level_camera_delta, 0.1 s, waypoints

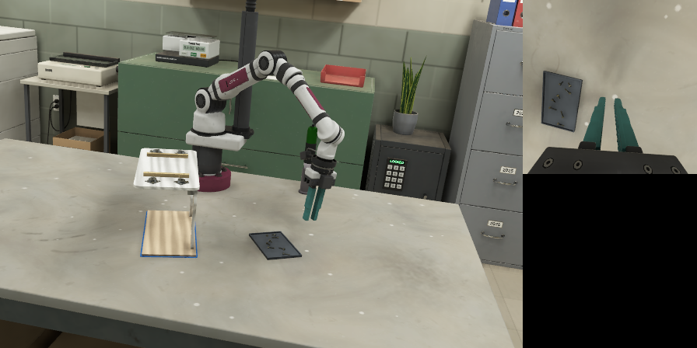R 193 612 1486, -11 99 -1, 88 10 46, 16. Camera 669, 3 32 95, 100 -9 0

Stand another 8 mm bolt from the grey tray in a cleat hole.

R453506470500489494500
